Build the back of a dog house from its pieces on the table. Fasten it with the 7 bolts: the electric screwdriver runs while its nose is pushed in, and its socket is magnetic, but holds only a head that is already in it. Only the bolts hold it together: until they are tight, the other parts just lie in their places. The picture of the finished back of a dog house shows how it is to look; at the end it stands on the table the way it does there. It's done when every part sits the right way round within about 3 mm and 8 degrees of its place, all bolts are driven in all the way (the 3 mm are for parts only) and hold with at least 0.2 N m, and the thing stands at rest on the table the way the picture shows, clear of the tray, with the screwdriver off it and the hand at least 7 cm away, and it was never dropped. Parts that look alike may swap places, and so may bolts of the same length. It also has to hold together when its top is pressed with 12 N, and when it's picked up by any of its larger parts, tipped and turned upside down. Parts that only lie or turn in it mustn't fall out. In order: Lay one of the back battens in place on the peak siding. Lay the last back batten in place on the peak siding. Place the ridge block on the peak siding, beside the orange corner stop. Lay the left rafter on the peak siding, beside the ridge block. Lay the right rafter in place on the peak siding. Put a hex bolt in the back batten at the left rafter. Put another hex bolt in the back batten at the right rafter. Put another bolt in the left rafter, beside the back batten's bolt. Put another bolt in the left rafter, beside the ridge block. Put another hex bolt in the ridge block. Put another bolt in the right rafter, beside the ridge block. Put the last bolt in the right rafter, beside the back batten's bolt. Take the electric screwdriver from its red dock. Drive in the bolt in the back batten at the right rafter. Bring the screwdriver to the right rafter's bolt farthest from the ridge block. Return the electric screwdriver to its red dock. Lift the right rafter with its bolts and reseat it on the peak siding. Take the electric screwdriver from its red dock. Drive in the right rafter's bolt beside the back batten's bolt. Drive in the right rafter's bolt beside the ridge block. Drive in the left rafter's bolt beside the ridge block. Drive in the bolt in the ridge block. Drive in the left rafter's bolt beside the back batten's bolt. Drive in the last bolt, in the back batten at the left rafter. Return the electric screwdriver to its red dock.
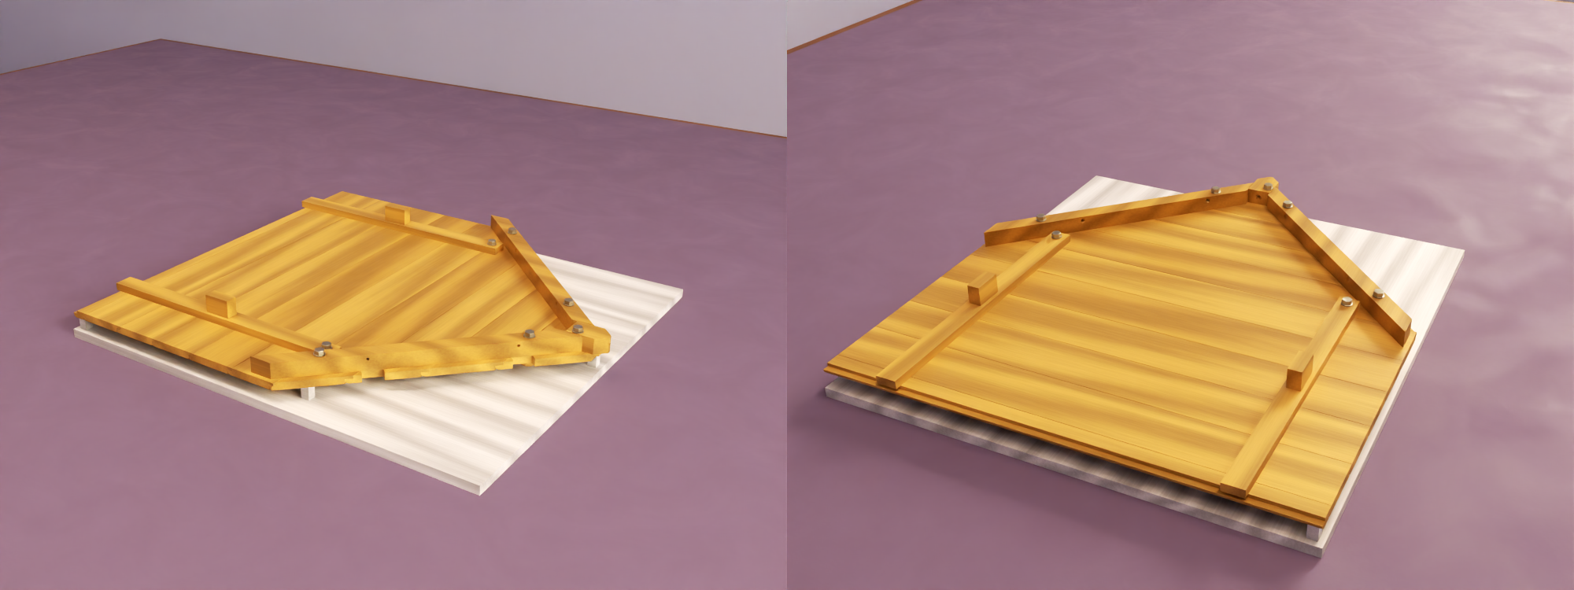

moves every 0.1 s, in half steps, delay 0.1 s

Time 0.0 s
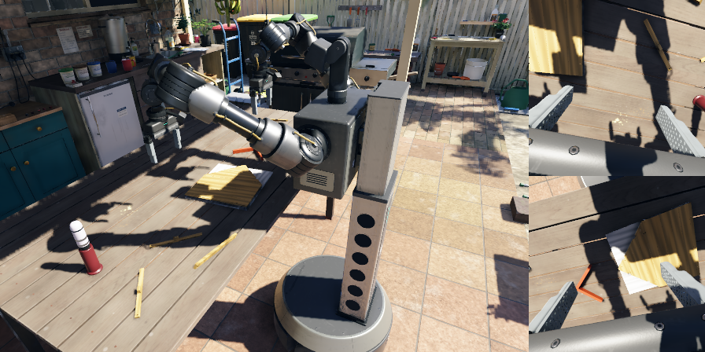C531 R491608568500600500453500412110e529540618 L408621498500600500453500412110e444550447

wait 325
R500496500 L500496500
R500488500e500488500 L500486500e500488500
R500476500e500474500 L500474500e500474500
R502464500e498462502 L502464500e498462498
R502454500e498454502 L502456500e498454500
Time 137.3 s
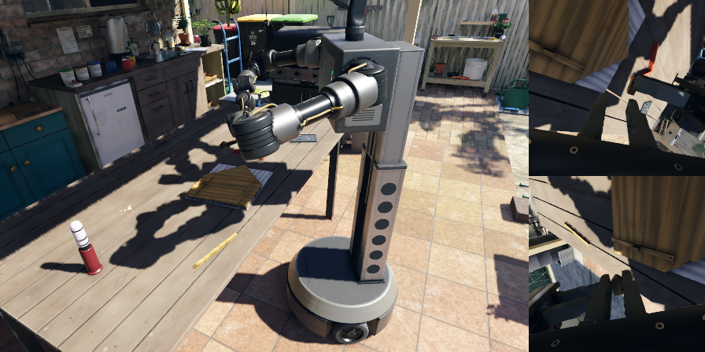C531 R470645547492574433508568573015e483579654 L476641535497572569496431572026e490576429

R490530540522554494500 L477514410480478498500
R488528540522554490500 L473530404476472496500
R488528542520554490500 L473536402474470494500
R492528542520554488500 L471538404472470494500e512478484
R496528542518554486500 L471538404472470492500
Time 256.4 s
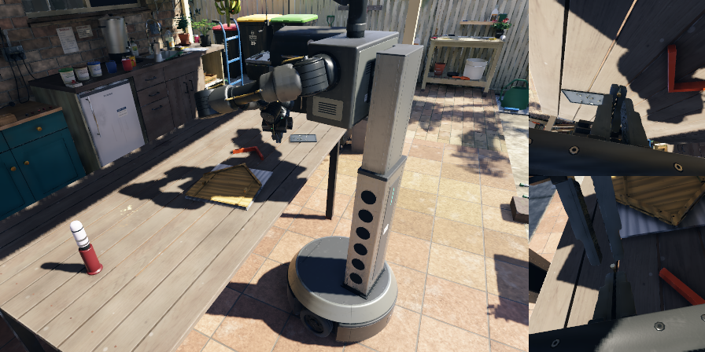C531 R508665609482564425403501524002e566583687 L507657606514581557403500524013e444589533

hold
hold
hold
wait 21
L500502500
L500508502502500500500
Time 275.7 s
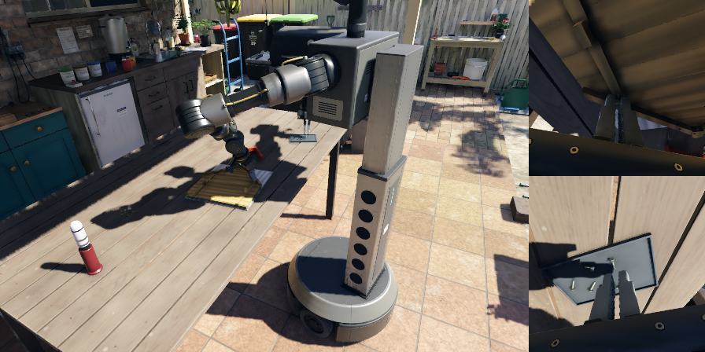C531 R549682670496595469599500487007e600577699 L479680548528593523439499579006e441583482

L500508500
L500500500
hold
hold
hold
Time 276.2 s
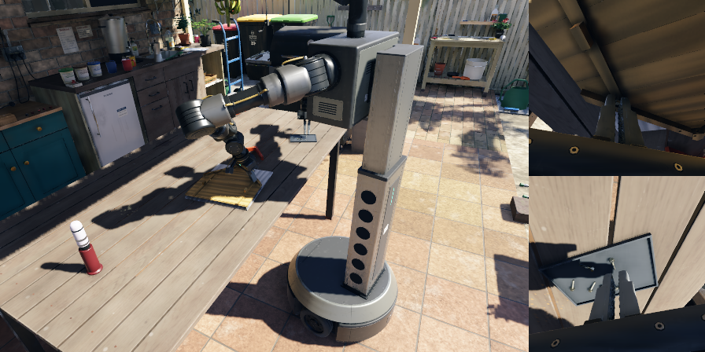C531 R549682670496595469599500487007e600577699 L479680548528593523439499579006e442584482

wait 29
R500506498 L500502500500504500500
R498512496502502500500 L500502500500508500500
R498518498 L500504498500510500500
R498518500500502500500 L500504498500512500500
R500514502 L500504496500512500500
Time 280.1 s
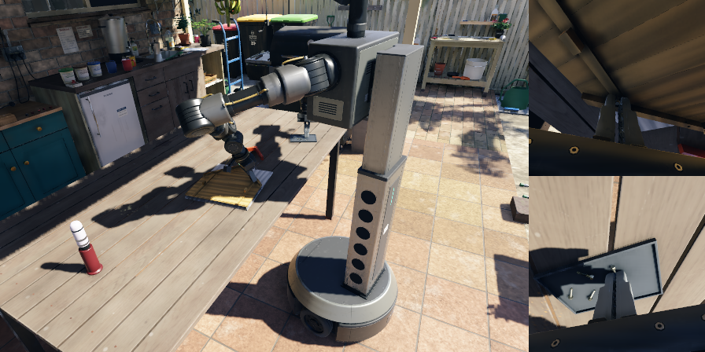C531 R549686670495595469599501485002e599580699 L479680548531593519451498587006e441583484

L500502500500510500500
L500502498500510500500
L500502496500512500500
L500502494500512500500
L502502494498510500500
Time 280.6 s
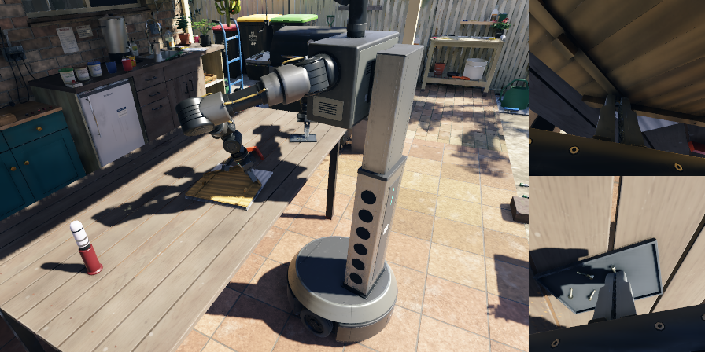C531 R549686670495595469599501485002e599580699 L479680548533593516460498592006e440583486

L504504496498510500500
L502504498498512500500
L500504500498512500500
hold
L500502500500502500514
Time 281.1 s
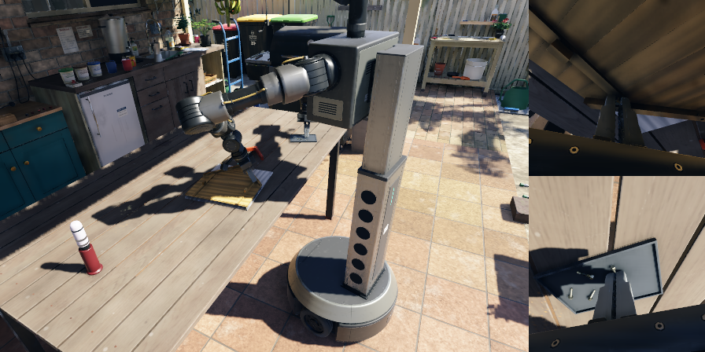C531 R549686670495595469599501485002e599580699 L479680548534593513469498595006e440583489

L500502500500500500507
hold
hold
hold
hold
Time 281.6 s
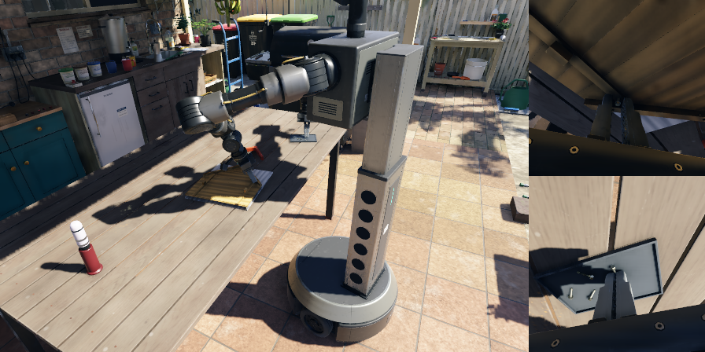C531 R549686670495595469599501485002e599580699 L479681547534593512470499595013e440583489

hold
hold
hold
hold
hold
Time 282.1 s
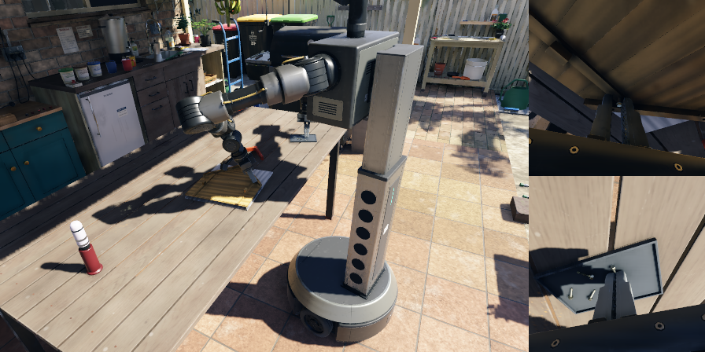C531 R549686670495595469599501485002e599580699 L479681548534593512470499595013e440583489

hold
hold
hold
hold
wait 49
R500488500 L500486502
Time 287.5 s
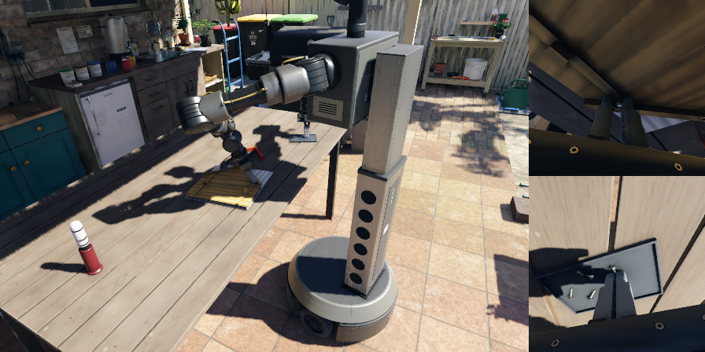C531 R549686670495595469599501485002e599580699 L479681548534593512470499595013e440583489

R500470498502498498500 L500468506500500498500
R492452494506488498500 L502452532502498496500
R482444488512476498500 L503448562502496494500
R472452478520462500500 L503454586502496492500e487478568
R464468472526454500500 L499464600502494490500
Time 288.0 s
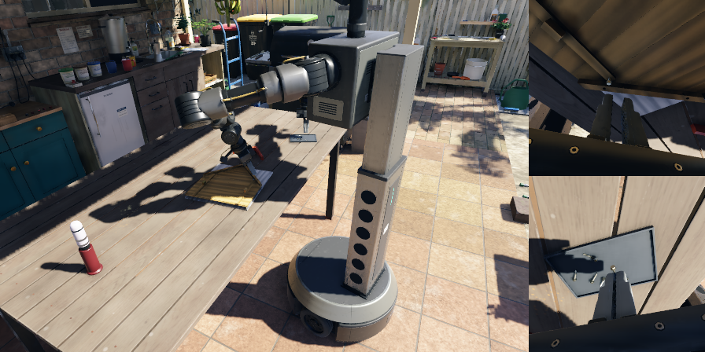C531 R548678668498596473600501494002e597574699 L480672554536592514469498595013e438579493

R458480470528448502500 L499468608502494490500
R456482472528448504500e410476473 L503468610504494490500
R458482472528448508500 L507468606504494490500
R458484472526448512500 L509468602504494490500
R456484470526448514500 L509468602504494490500
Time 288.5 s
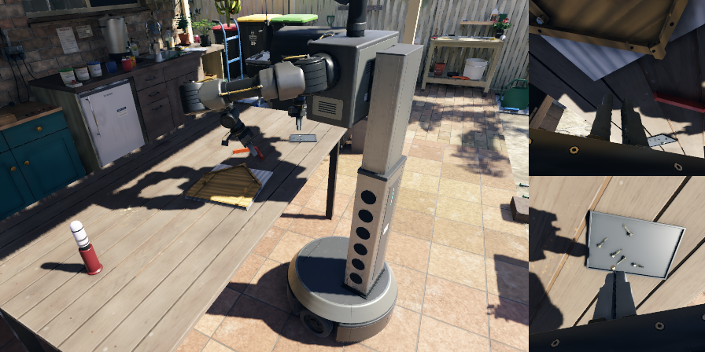C531 R537671661501600498592500538002e576568694 L480663581543588518464499593013e438577514

R452484470524450516500 L509468604504494490500
R450486468522450518500 L507466606506494490500
R450486468520450520500e456494474 L507466604506494490500
R450486466518448522500 L511476600504494492500e521494574
R448486464516448524500 L517492590504494492500
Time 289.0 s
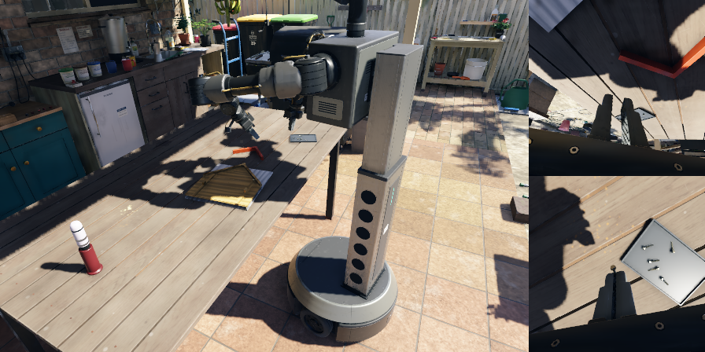C531 R524667653483597515565500576002e561566687 L482655609551583523459499591013e441577533

R448486464514448526500 L519506566
R452492464512450528500 L520524532
R450492460508450528500 L512520512
R448494456506448528500e552540526 L506510502500498500500
R450494456502448530500
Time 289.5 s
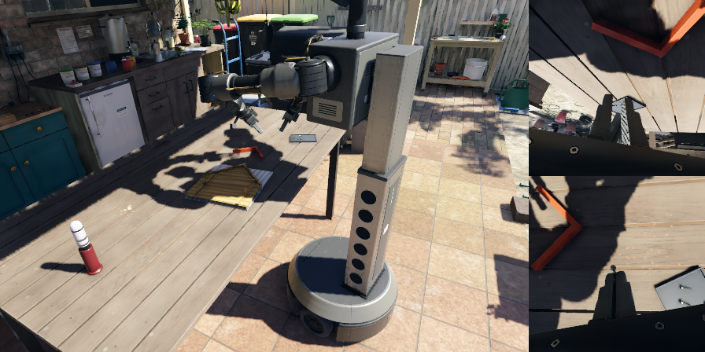C531 R511664643454588512524499597002e562570687 L487656623553581526457500590013e446579546

R454494458500448530500
R456494460496448530500
R454490460494448532500
R452492458492452530500
R454498456492456526500
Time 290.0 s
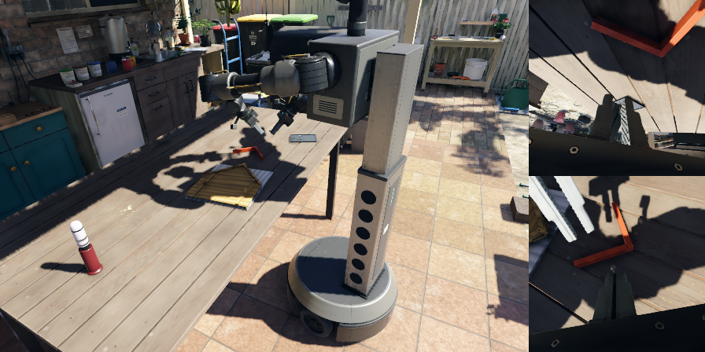C531 R499663632434574485478499597002e576582691 L487657623553581526456500590013e447578546

R460506466492470516500
R468514478494486508500
R480512488
hold
hold
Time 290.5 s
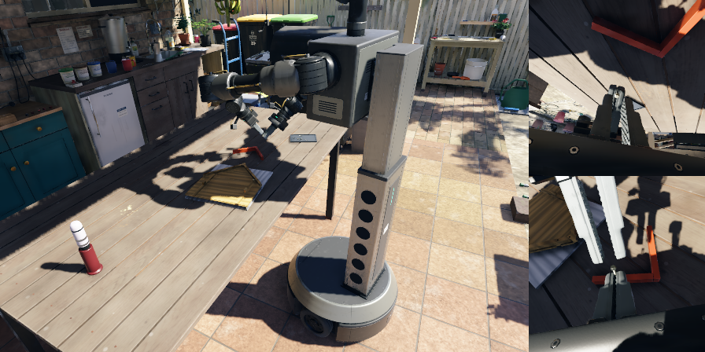C531 R490665624431564467456500590002e574588689 L487657623553581526456500590013e447578546

hold
L500500500
hold
hold
R500500500
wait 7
R500500500
hold
hold
hold
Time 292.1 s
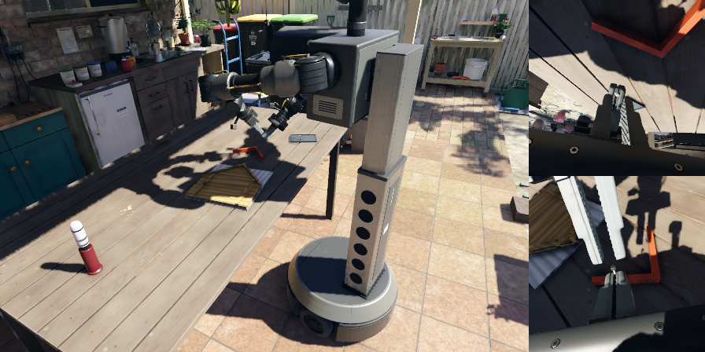C531 R489665624431564467457500590002e574589689 L487657623553581526456500590013e447578546

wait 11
L502504500
L506510502500502498500
L510512504
L510512506
L506510506
L506508502
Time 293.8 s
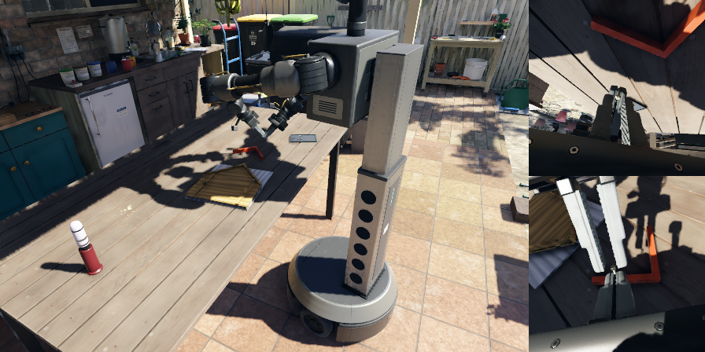C531 R489665624431564467457500590002e574589689 L488659624554580526457500590013e448580547

L504506500
hold
hold
L502500500500500500487
hold
hold
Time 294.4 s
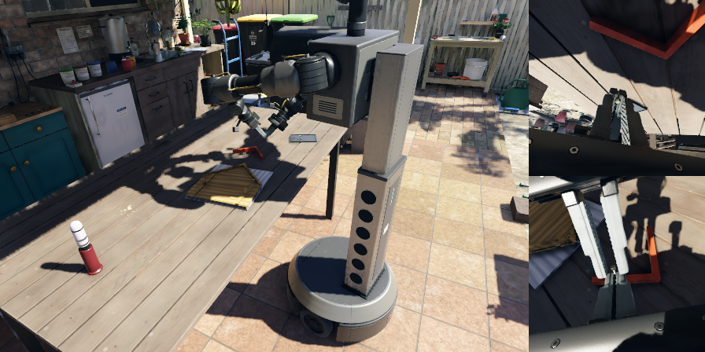C531 R489665624431564467457500590002e574589689 L489660624554580526457500590013e448581547

L500498500
hold
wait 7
R500500500500500500515
R500500500500500500507
hold
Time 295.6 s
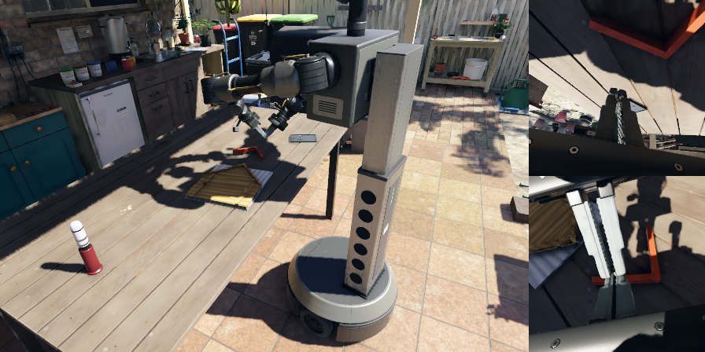C531 R490665624431564467457500590004e574589689 L489660624554580526457500590006e448581548

hold
hold
hold
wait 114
R506496504 L496496496500502500500
R520486510502500498500 L490486490500504500500
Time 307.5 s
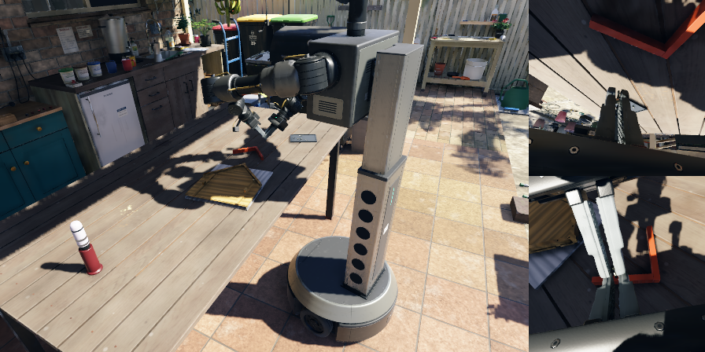C531 R490665624431564467457500590007e574589689 L489660624554580526457500590006e448581548

R538482524504504492500 L478484476500512502500
R558488539508512478500 L466496460498526506500
R572502549514518464500 L453508442496536508500
R578516551516524454500e472428504 L443514431496544510500
R580524553516528448500 L435518423498550512500
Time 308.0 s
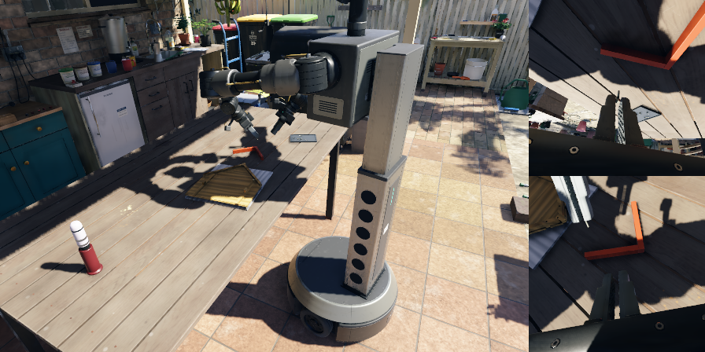C531 R503663633441578478465500594007e578580693 L481659614554583514476500597006e447575547

R582526555516528446500 L431516421498552512500
R586524555514528444500 L429514421498552512500
R588524553511528442500 L427510423500552512500
R588522553507530442500e466484484 L427510423502552514500
R584520551505530442500 L429512423502552514500
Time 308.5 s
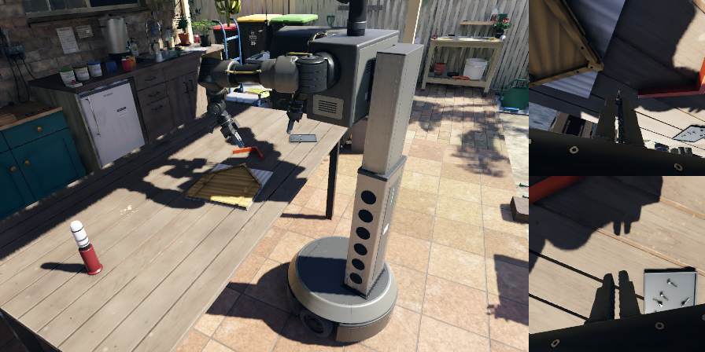C531 R525669647481598497490501599007e567565690 L462663594546588490522500598006e447566550

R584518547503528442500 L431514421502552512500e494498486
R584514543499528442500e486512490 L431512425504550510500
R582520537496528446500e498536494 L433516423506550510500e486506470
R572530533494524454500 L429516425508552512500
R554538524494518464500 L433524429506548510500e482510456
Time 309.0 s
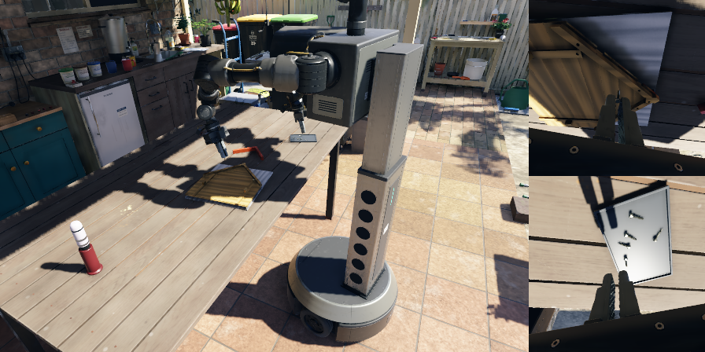C531 R546674658528596495515501599007e565568688 L444666574529593476563500577006e445564546

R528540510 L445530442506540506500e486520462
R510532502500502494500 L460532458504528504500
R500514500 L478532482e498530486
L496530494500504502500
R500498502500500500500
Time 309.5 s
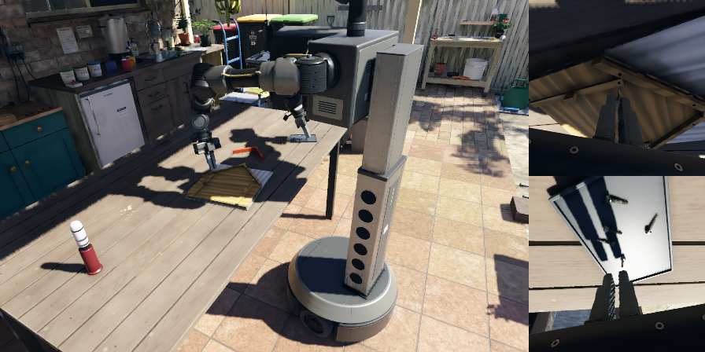C531 R551682660539592491521500598007e563576686 L433675563518595474581501559006e442569538

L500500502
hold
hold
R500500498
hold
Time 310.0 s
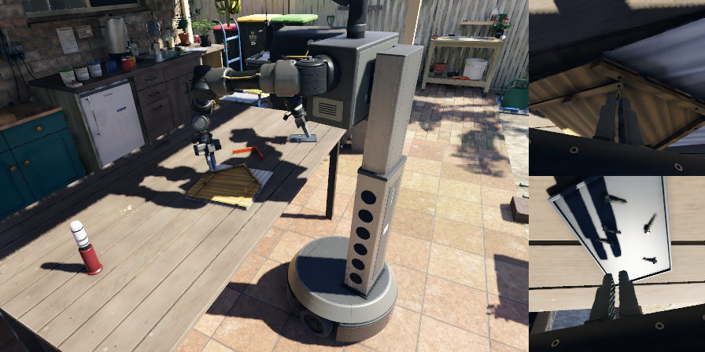C531 R551682660539591491521500598007e563577687 L433675563518595474581501558006e442571538

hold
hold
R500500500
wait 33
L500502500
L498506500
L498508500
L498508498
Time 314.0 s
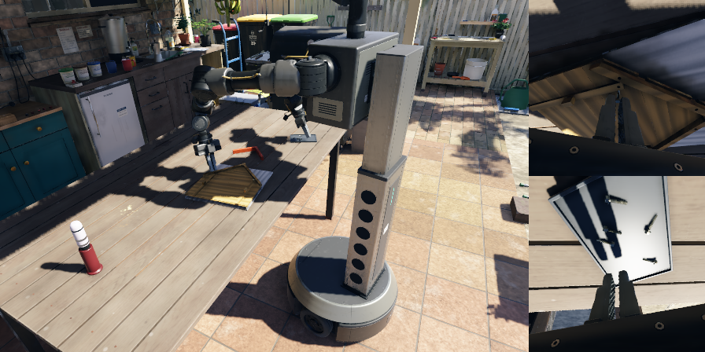C531 R551682660539591491521500598007e563577687 L433676563518595474581501559006e442571538

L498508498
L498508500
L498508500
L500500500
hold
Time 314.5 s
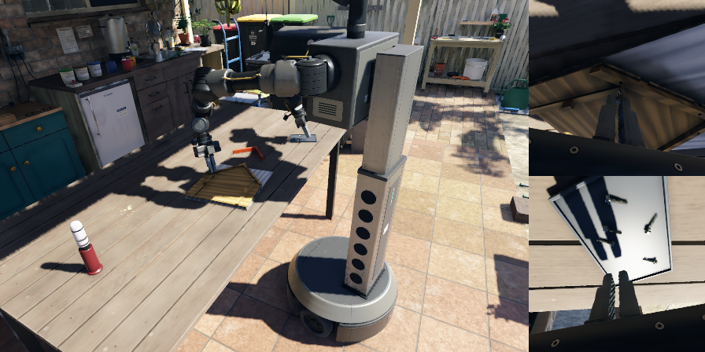C531 R551682660539592491521500598007e563577687 L432678563518595474581501559006e443573539

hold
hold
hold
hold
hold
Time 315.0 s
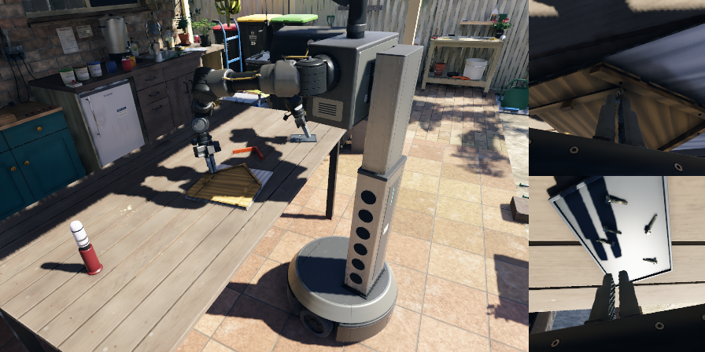C531 R551682660539591491521500598007e563577687 L432678563518595474581501559006e443573539

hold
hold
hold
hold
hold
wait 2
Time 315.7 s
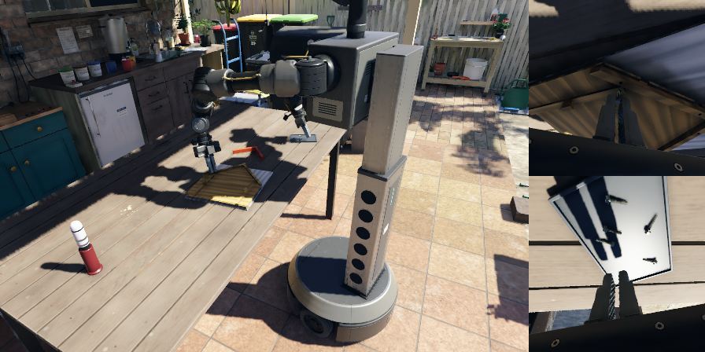C531 R551682660539591491521500598007e563577687 L432678563518595474581501559006e443573539

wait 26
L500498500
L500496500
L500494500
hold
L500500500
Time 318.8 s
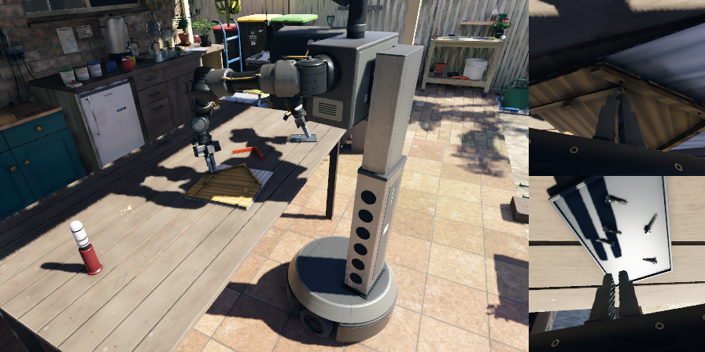C531 R551682660539591491521500598007e563577687 L432677563518595474581501559006e442572539

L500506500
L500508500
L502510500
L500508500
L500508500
